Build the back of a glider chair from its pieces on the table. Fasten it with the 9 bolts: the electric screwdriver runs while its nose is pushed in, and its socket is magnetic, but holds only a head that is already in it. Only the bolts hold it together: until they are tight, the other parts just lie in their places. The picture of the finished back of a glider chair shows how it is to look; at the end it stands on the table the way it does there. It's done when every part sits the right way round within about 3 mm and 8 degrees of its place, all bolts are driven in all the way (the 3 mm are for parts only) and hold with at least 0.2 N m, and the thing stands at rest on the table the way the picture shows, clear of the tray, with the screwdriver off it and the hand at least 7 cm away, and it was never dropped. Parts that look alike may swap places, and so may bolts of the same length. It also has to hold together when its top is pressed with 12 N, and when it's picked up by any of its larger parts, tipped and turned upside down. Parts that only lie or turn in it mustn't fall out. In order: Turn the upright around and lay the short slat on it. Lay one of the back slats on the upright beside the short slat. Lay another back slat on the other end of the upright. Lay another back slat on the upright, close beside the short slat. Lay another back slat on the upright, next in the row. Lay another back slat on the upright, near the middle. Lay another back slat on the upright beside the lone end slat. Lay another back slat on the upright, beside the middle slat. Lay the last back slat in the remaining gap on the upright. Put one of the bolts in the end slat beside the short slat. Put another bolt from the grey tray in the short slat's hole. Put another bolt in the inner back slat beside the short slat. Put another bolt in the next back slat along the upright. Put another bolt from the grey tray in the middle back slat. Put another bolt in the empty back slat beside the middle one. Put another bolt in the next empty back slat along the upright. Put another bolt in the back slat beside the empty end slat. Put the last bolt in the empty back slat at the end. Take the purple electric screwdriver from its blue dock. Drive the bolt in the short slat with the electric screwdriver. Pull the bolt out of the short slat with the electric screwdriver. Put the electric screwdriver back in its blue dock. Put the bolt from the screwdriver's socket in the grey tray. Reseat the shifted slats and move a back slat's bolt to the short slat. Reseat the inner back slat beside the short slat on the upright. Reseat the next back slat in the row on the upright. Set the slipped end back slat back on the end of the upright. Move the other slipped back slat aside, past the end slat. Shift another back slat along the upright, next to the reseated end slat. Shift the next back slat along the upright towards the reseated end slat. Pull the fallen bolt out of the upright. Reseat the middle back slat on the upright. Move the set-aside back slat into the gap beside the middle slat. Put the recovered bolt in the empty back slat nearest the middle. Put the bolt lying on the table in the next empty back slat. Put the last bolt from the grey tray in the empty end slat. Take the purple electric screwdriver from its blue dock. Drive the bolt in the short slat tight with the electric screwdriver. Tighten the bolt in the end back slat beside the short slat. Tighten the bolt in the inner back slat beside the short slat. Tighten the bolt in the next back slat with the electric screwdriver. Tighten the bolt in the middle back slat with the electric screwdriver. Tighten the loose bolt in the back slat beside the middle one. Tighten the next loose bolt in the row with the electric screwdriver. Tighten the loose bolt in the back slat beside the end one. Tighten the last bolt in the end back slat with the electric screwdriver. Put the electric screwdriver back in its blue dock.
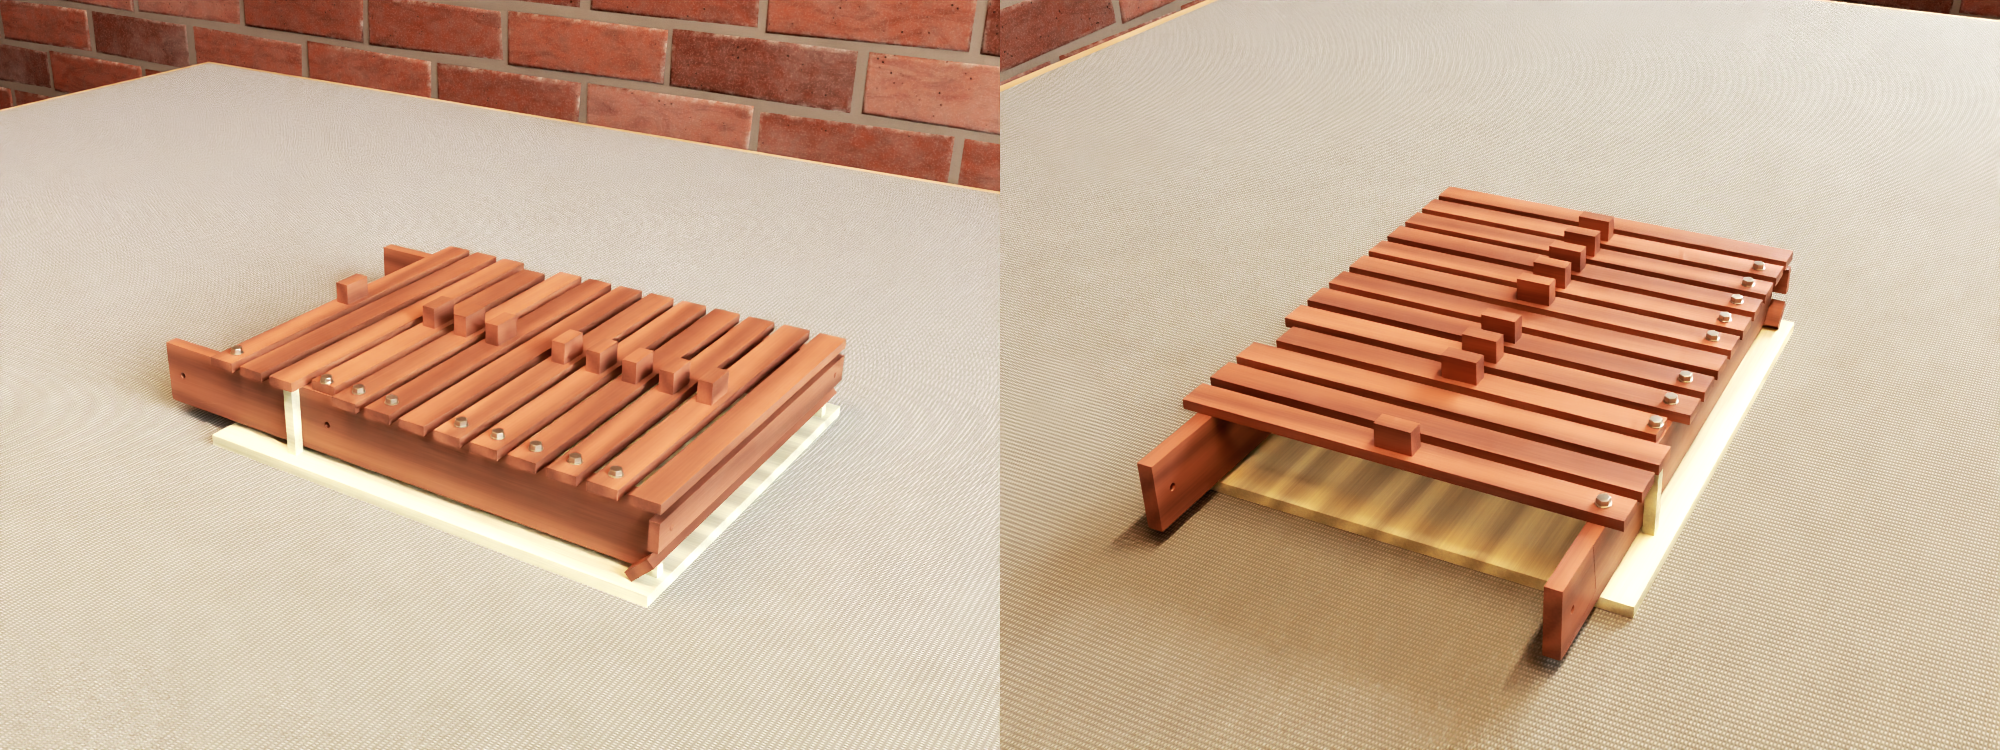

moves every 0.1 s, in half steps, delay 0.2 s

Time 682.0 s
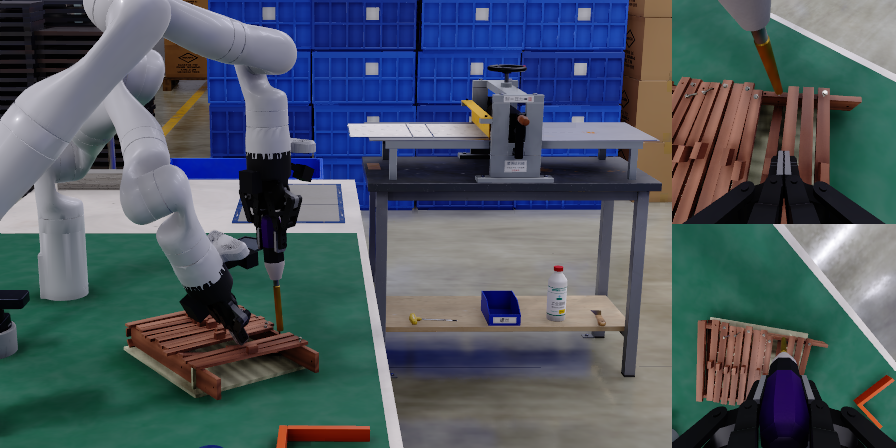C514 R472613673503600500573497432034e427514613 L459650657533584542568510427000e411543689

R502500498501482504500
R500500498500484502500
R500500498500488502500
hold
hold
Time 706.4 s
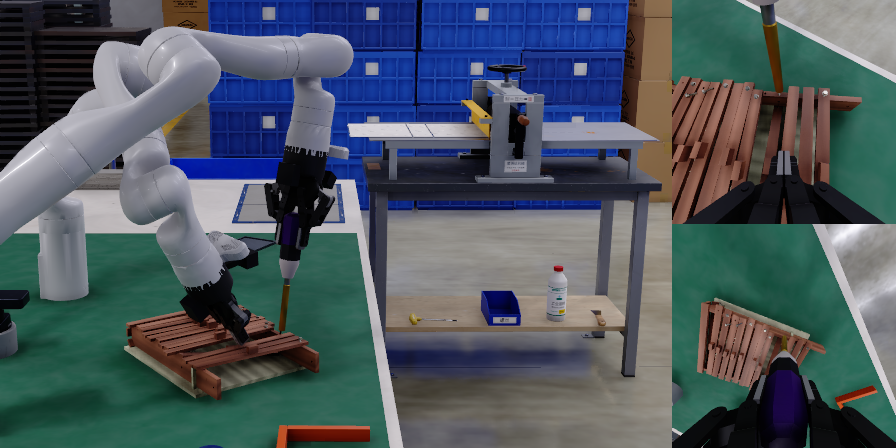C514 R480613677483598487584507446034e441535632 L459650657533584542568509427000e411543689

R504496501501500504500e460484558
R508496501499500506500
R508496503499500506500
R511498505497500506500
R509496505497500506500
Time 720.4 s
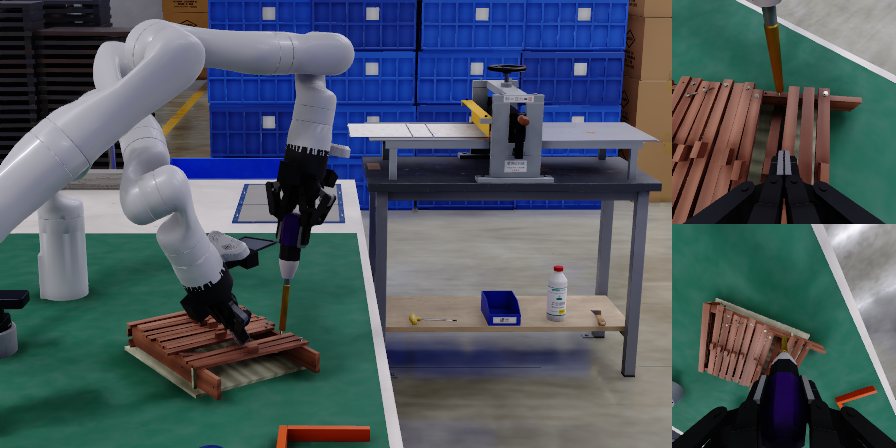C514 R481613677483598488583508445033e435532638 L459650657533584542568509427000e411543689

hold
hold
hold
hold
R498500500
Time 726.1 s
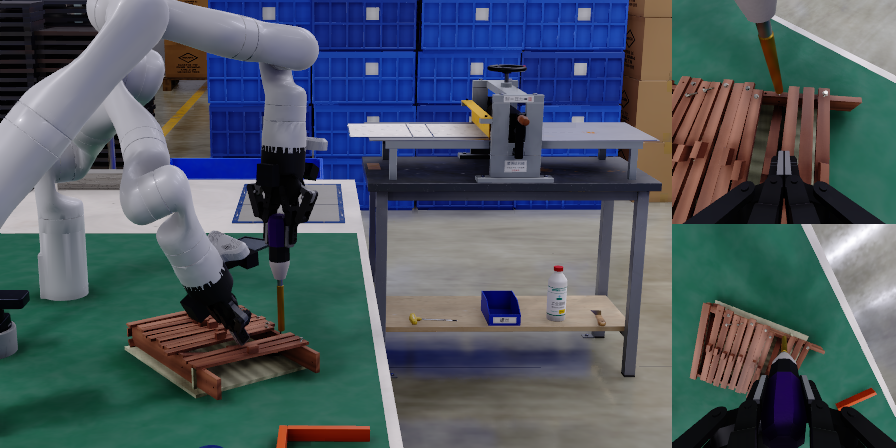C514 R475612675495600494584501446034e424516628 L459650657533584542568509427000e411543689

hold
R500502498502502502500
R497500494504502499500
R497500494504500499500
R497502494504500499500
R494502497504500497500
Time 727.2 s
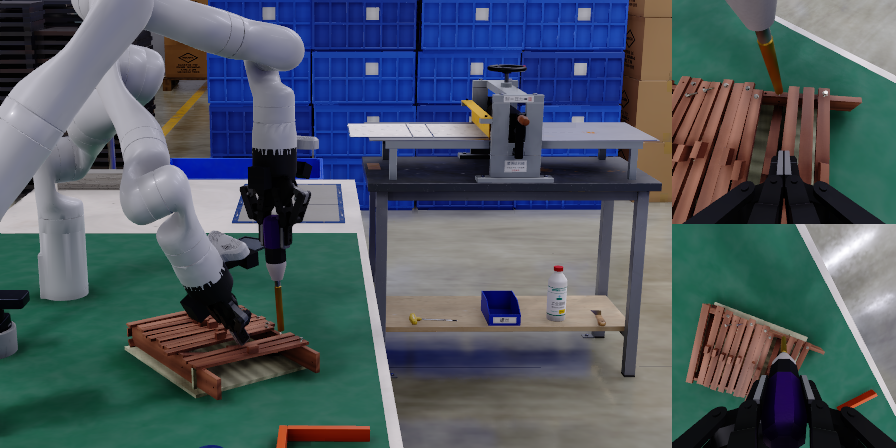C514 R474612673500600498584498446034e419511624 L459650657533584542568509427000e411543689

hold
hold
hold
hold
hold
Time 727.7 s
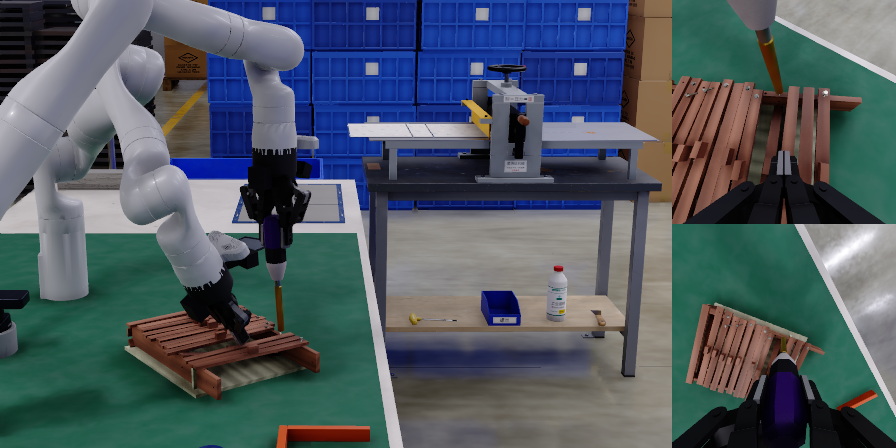C514 R474612673500600498584499446034e419511624 L459650657533584542568509427000e411543689

hold
hold
hold
hold
hold
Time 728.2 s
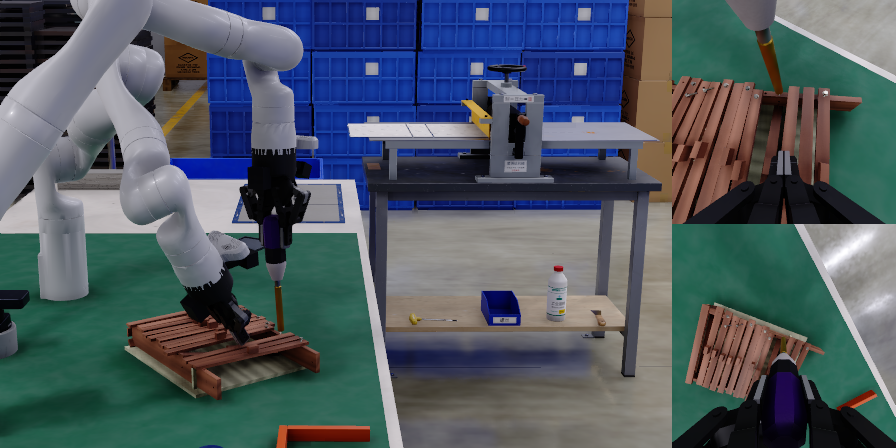C514 R474612673501600498584498446034e419511624 L459650657533584542568509427000e411543689

hold
hold
hold
hold
hold
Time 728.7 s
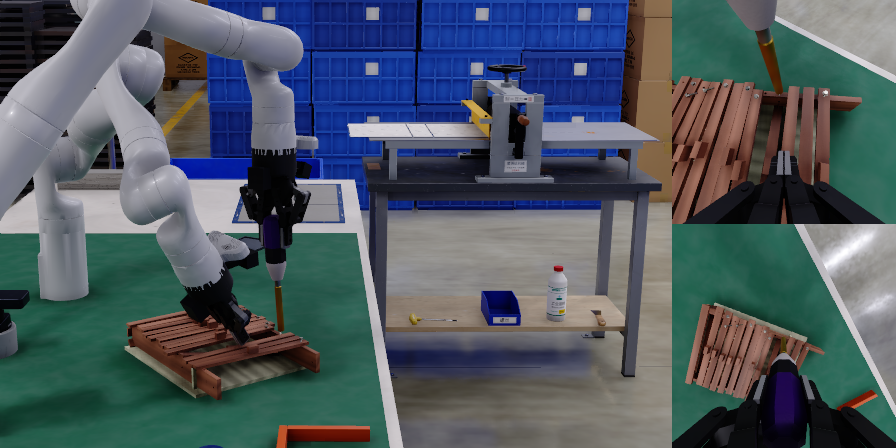C514 R474612673501600498584498446033e419511624 L459650657533584542568509427000e411543689

hold
hold
hold
hold
hold
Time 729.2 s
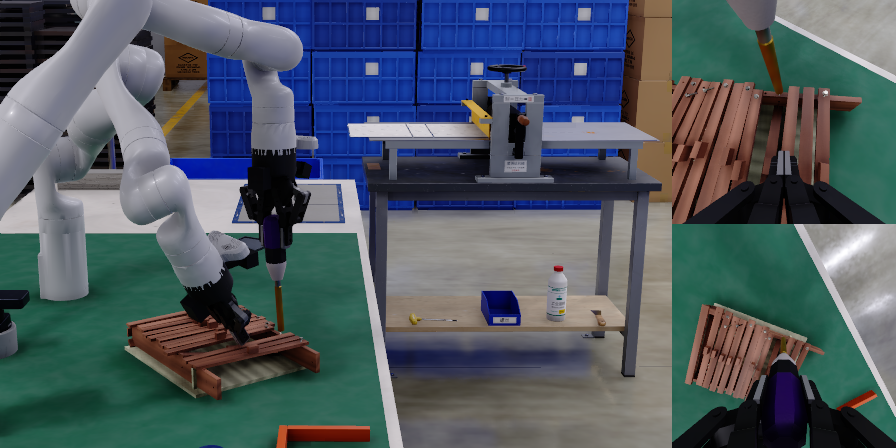C514 R474612673501600498584498446033e419511624 L459650657533584542568509427000e411543689

hold
hold
hold
hold
hold
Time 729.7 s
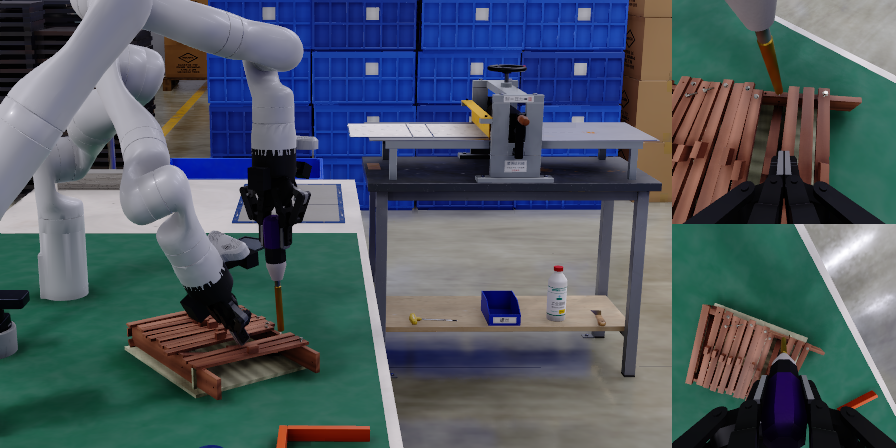C514 R474612673500600498584499446033e419511624 L459650657533584542568509427000e411543689

hold
hold
hold
hold
hold
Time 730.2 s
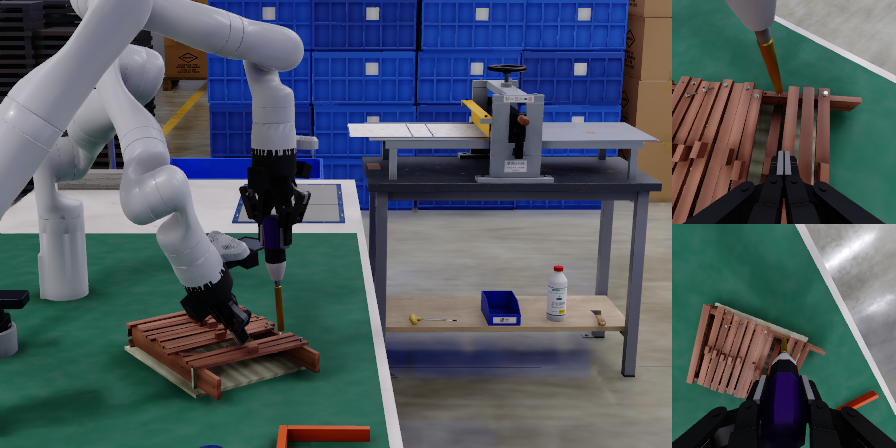C514 R473612673500600498584499446033e419511624 L459650657533584542568509427000e411543689

hold
R500502500
hold
R500500500
hold
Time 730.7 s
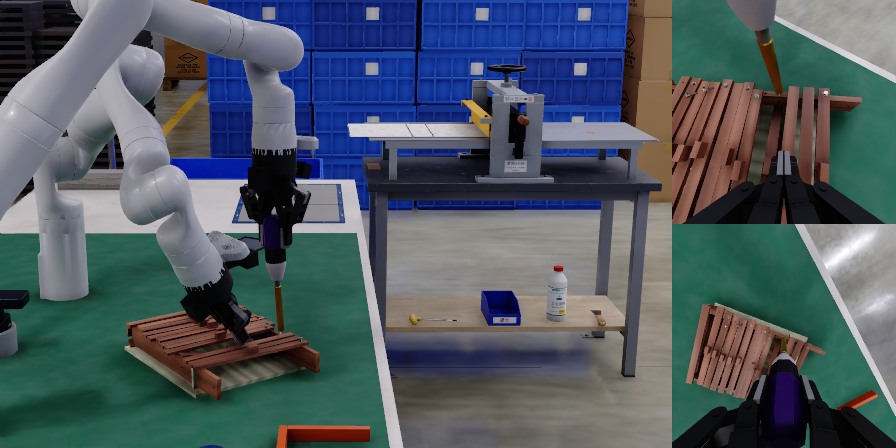C514 R474612673500600498584499446033e419511624 L459650657533584542568509427000e411543689

hold
hold
hold
hold
hold
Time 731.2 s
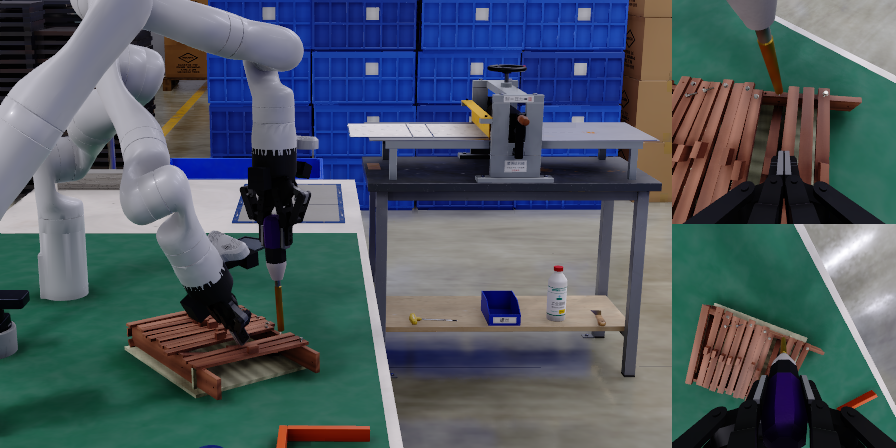C514 R474612673501600498584498446033e419511624 L459650657533584542568509427000e411543689

hold
hold
hold
hold
hold
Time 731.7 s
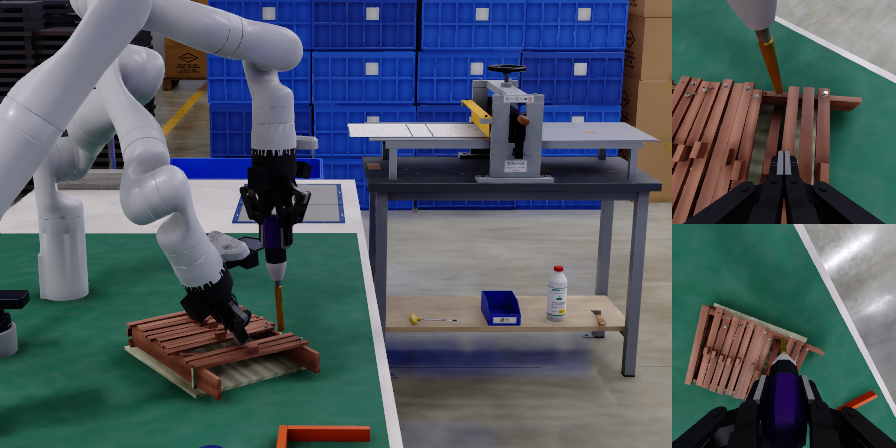C514 R474612673501600498584498446034e419511624 L459650657533584542568509427000e411543689

hold
R498500498
hold
hold
hold
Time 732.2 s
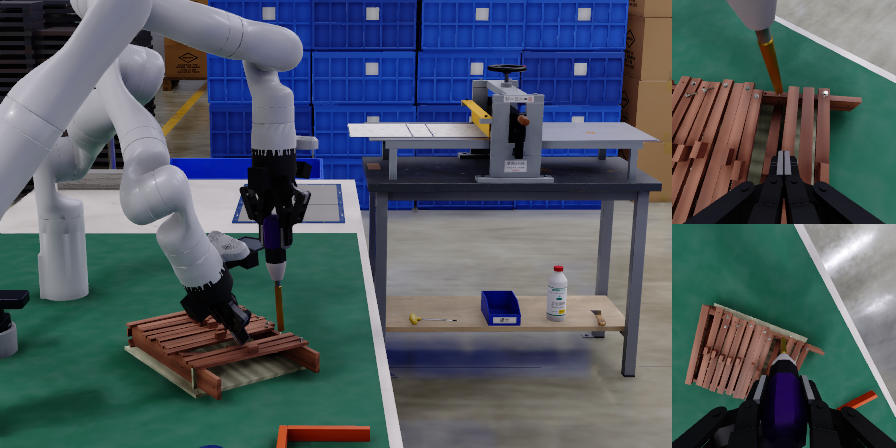C514 R474612673501600498584498446034e419511624 L459650657533584542568509427000e411543689

hold
hold
hold
hold
hold
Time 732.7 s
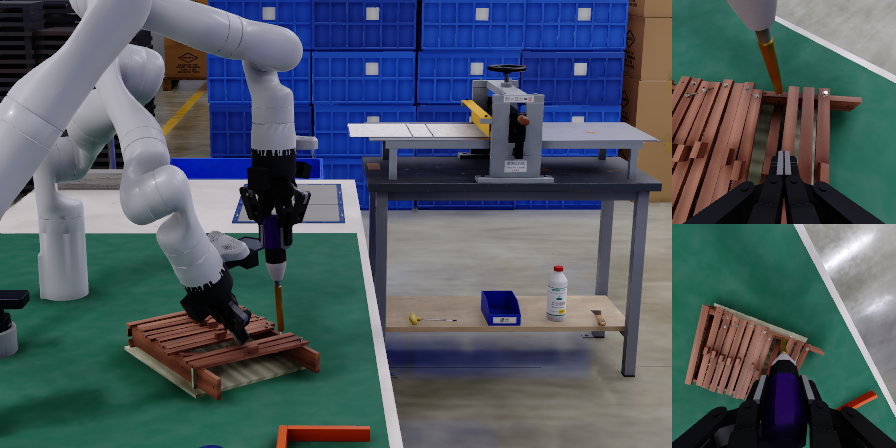C514 R474612673501600498584498446034e419511624 L459650657533584542568509427000e411543689

hold
hold
hold
hold
hold
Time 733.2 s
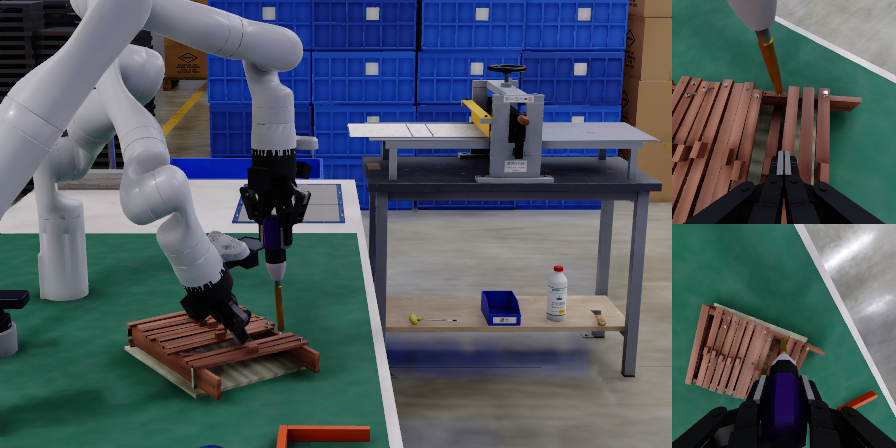C514 R474612673501600498584498446033e419511624 L459650657533584542568509427000e411543689

hold
hold
hold
hold
R500502500
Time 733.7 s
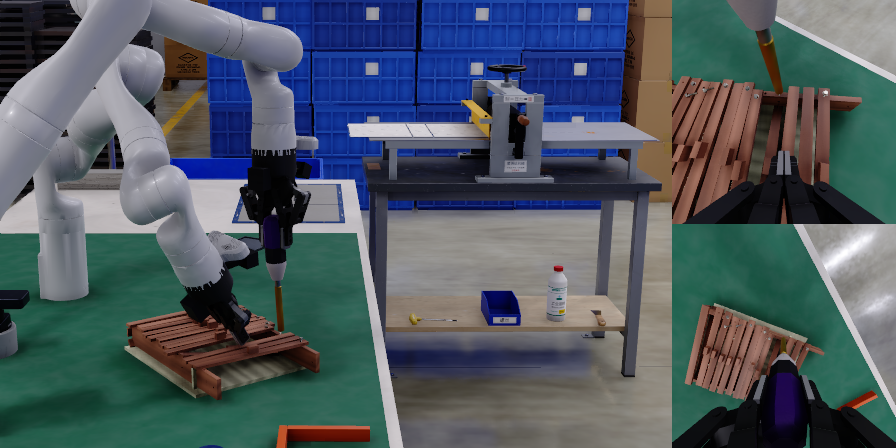C514 R474612673501600498584498446034e419511624 L459650657533584542568509427000e411543689

R500500498
hold
hold
hold
hold
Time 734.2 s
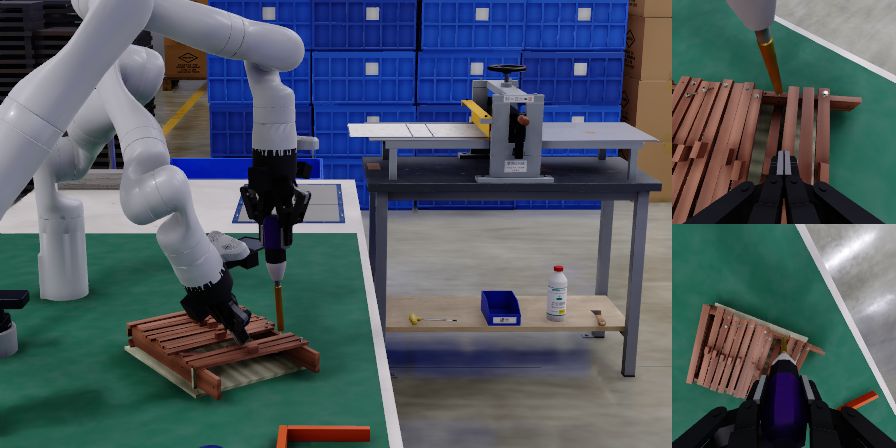C514 R474612673500600498584499446033e419511624 L459650657533584542568509427000e411543689

hold
R498500500
hold
hold
hold
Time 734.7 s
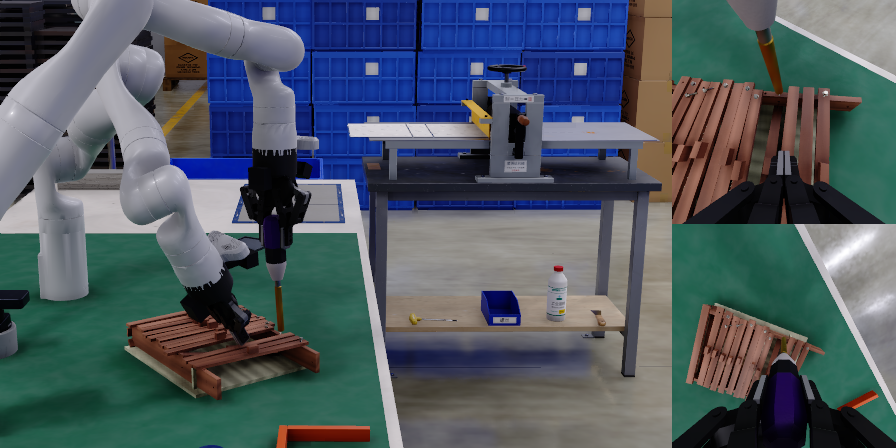C514 R474612673500600498584499446033e419511624 L459650657533584542568509427000e411543689

hold
hold
hold
hold
hold
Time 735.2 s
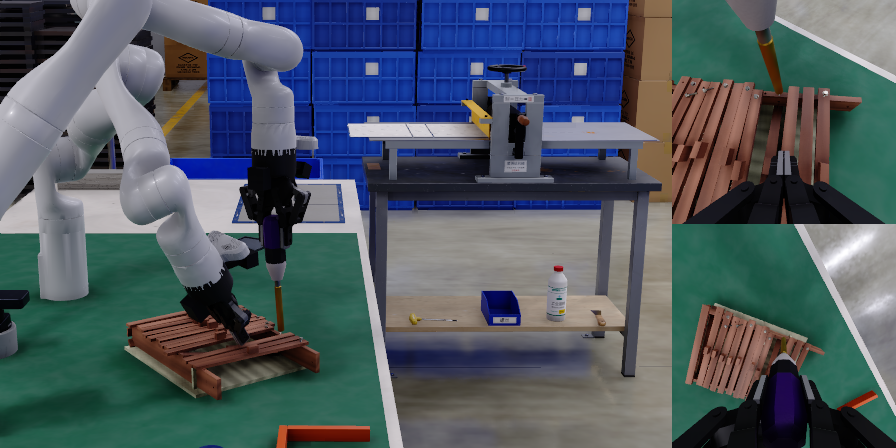C514 R474612673501600498584498446034e419511624 L459650657533584542568509427000e411543689

hold
hold
hold
hold
hold
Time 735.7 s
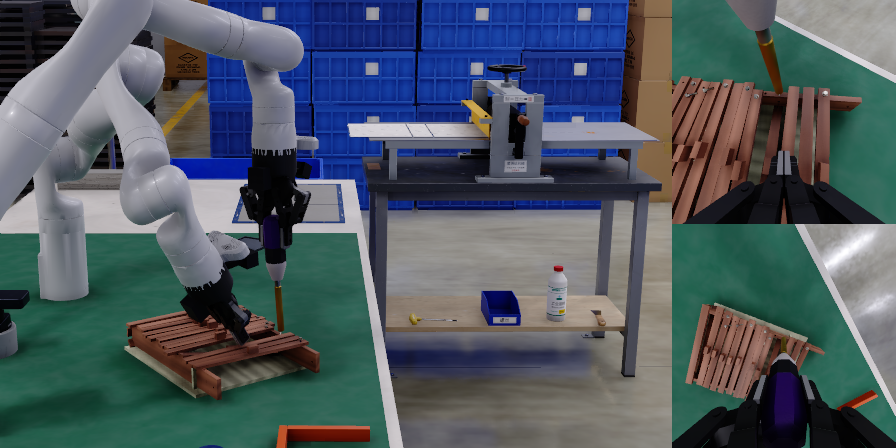C514 R474612673501600498584499446033e419511624 L459650657533584542568509427000e411543689

hold
hold
hold
hold
hold
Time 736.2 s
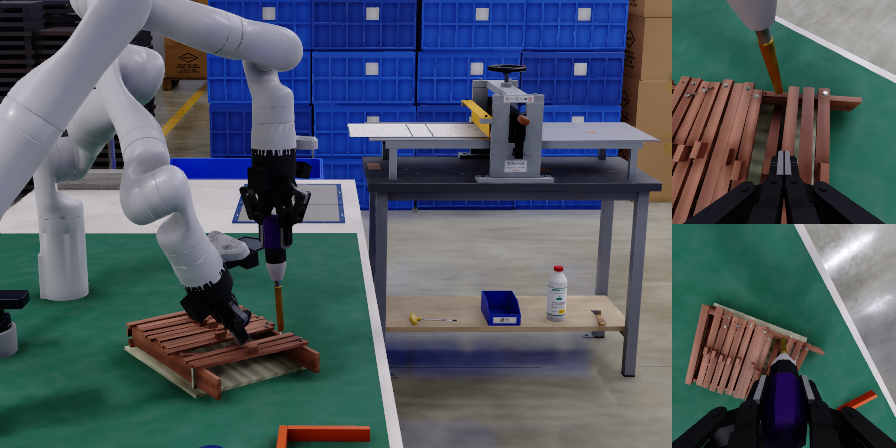C514 R474612673501600498584498446034e419511624 L459650657533584542568509427000e411543689

hold
hold
hold
hold
hold
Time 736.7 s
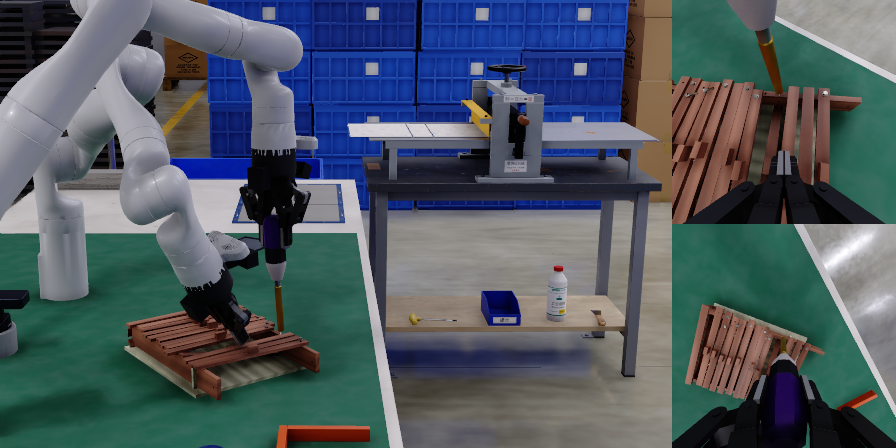C514 R474612673501600498584498446034e419511624 L459650657533584542568509427000e411543689

hold
L496520503
L496518503
L496516503
L497514505
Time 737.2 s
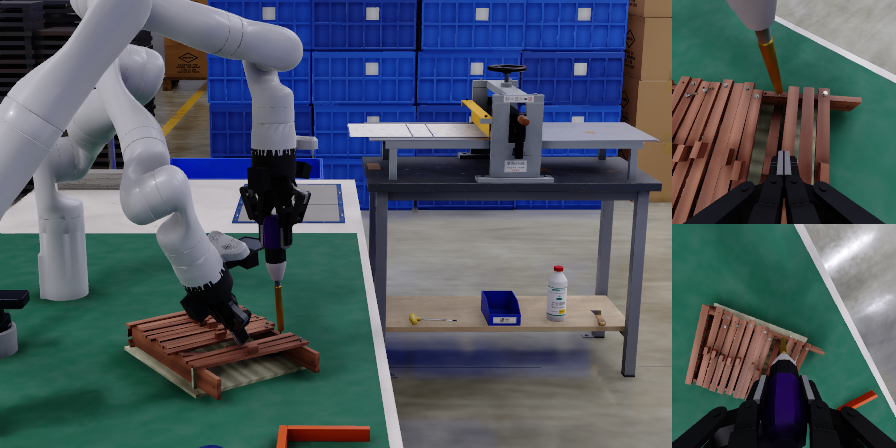C514 R474612673501600498584498446034e419511624 L459650657533584542568509427000e411543689

L497512505
L497510505
hold
hold
hold
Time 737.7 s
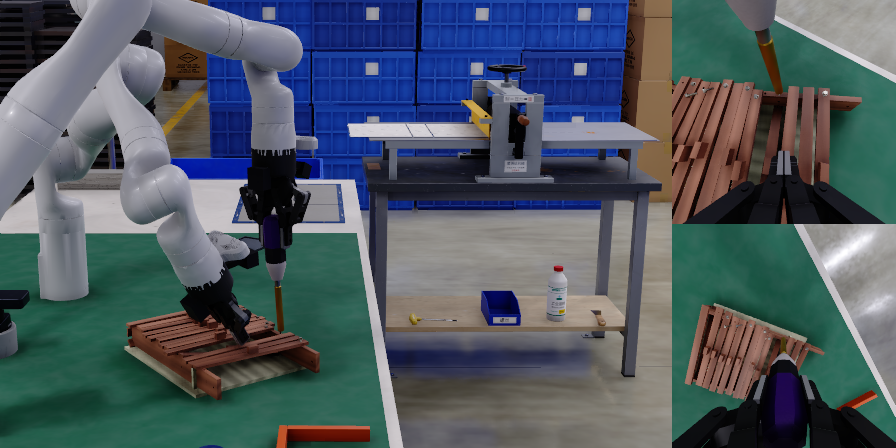C514 R474612673501600498584498446034e419511624 L459650657533585542568509427000e412543689

hold
hold
hold
hold
hold
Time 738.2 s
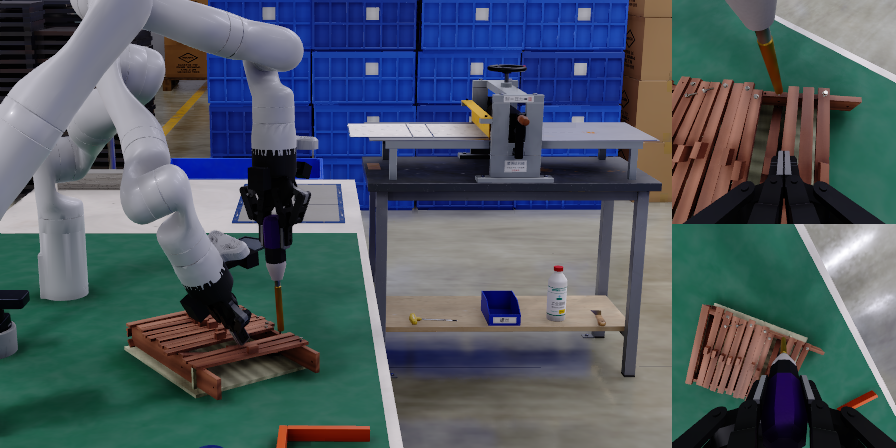C514 R474612673501600498584498446034e419511624 L459650657533585542568509427000e412543689

hold
hold
hold
hold
hold
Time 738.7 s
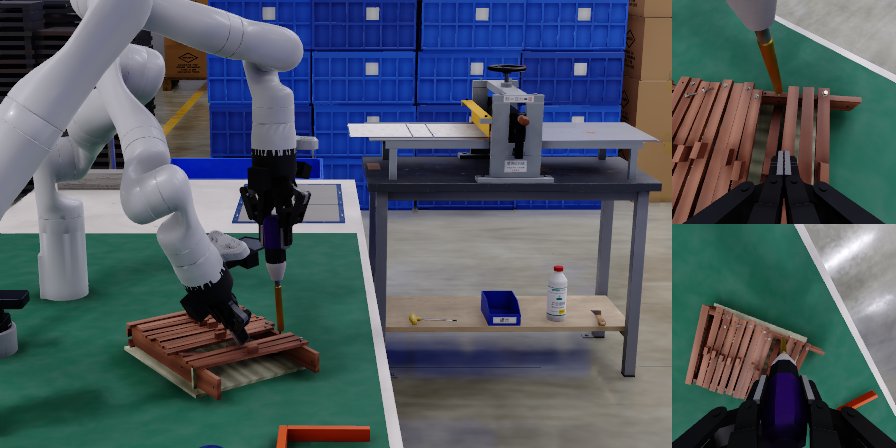C514 R474612673501600498584498446034e419511624 L459650657533585542568509427000e412543689

hold
hold
L496508503
hold
L496506503
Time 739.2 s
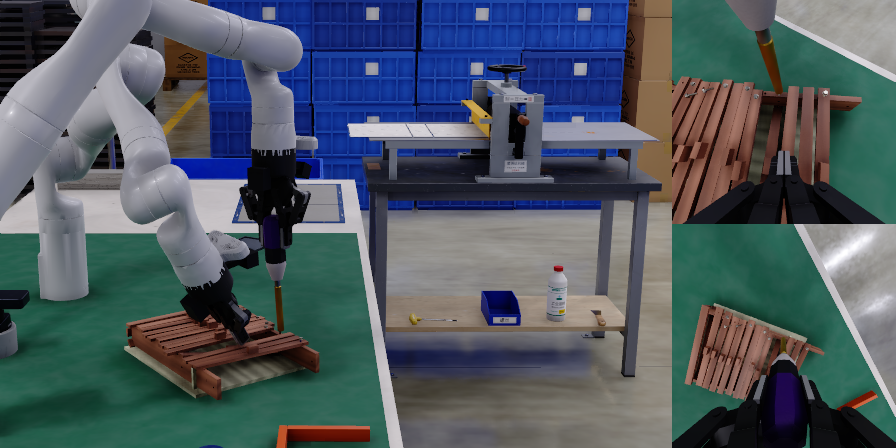C514 R474612673501600498584498446034e419511624 L459650657533585542568509427000e412543689

hold
hold
hold
L498504502
hold
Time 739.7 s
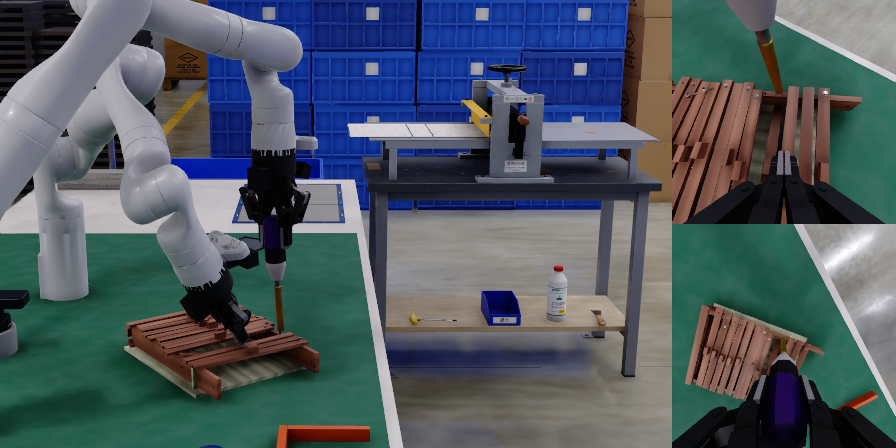C514 R474612673501600499584498446034e419511624 L459650657533585542568510427000e412543689

hold
hold
hold
hold
L498504502
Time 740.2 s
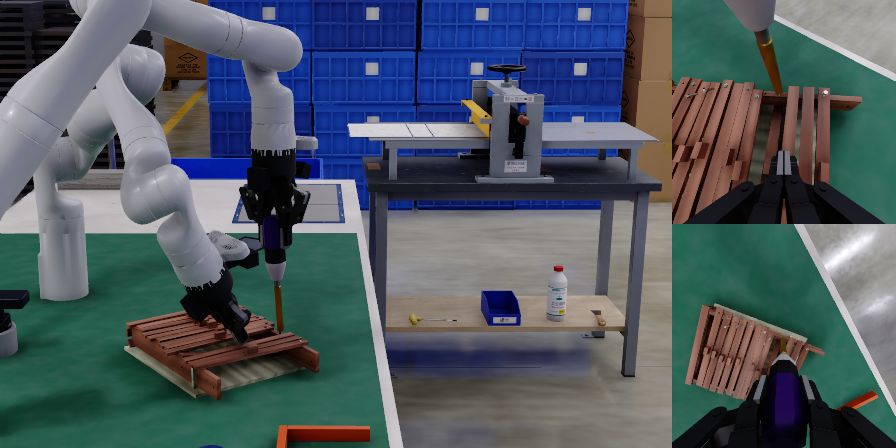C514 R473612673500600499584499446034e419511624 L459650657533585542568510427000e412543689

hold
hold
hold
hold
hold
